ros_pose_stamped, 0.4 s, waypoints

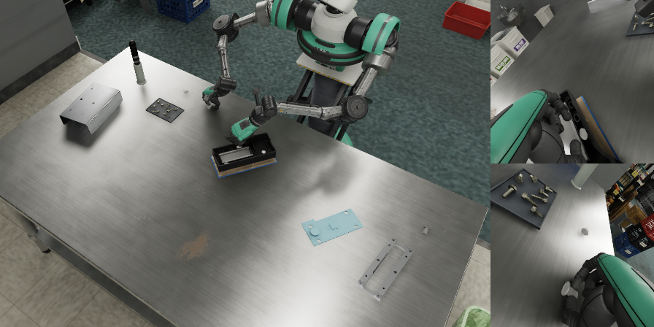R 416 -373 -4, -2 1 -100, -22 -98 -1, 2, tips 17 35 106, 18 59 107, 6 44 67, -10 41 59, -22 41 54. L 585 -100 93, -12 -9 -99, -76 65 3, 18, tips 17 -24 106, 17 -70 107, 6 -43 74, -10 -40 66, -21 -39 59. Base. Camera 1529 555 1349, -53 -35 -77, -55 83 -1
right_pose: {position: {x: 0.4156, y: -0.3733, z: -0.0045}, orientation: {x: -0.994, y: 0.109, z: 0.012, w: 0.005}}
right_gripper: {position: 0.0022}
right_thumb: {thumb_x: 0.0174, thumb_y: 0.0346, thumb_z: 0.1060}
right_index: {index_x: 0.0183, index_y: 0.0592, index_z: 0.1069}
right_middle: {middle_x: 0.0064, middle_y: 0.0444, middle_z: 0.0667}
right_ring: {ring_x: -0.0104, ring_y: 0.0414, ring_z: 0.0595}
right_little: {little_x: -0.0216, little_y: 0.0408, little_z: 0.0539}
left_pose: {position: {x: 0.5850, y: -0.1003, z: 0.0930}, orientation: {x: 0.420, y: -0.905, z: 0.014, w: 0.071}}
left_gripper: {position: 0.0182}
left_thumb: {thumb_x: 0.0170, thumb_y: -0.0236, thumb_z: 0.1062}
left_index: {index_x: 0.0169, index_y: -0.0702, index_z: 0.1075}
left_middle: {middle_x: 0.0065, middle_y: -0.0435, middle_z: 0.0737}
left_ring: {ring_x: -0.0098, ring_y: -0.0399, ring_z: 0.0657}
left_little: {little_x: -0.0215, little_y: -0.0391, little_z: 0.0592}
base: {forward: 0.0000, left: 0.0000, turn_left: 0.000}

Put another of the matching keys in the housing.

right_pose: {position: {x: 0.4143, y: -0.3743, z: -0.0051}, orientation: {x: -0.994, y: 0.110, z: 0.012, w: 0.003}}
right_gripper: {position: 0.0002}
right_thumb: {thumb_x: 0.0184, thumb_y: 0.0377, thumb_z: 0.1050}
right_index: {index_x: 0.0192, index_y: 0.0567, index_z: 0.1064}
right_middle: {middle_x: 0.0063, middle_y: 0.0445, middle_z: 0.0667}
right_ring: {ring_x: -0.0106, ring_y: 0.0416, ring_z: 0.0593}
right_little: {little_x: -0.0212, little_y: 0.0404, little_z: 0.0540}
left_pose: {position: {x: 0.5850, y: -0.1004, z: 0.0935}, orientation: {x: 0.419, y: -0.905, z: 0.014, w: 0.070}}
left_gripper: {position: 0.0183}
left_thumb: {thumb_x: 0.0167, thumb_y: -0.0235, thumb_z: 0.1059}
left_index: {index_x: 0.0168, index_y: -0.0703, index_z: 0.1075}
left_middle: {middle_x: 0.0065, middle_y: -0.0435, middle_z: 0.0738}
left_ring: {ring_x: -0.0098, ring_y: -0.0399, ring_z: 0.0658}
left_little: {little_x: -0.0214, little_y: -0.0391, little_z: 0.0594}
base: {forward: -0.0001, left: -0.0001, turn_left: 0.000}
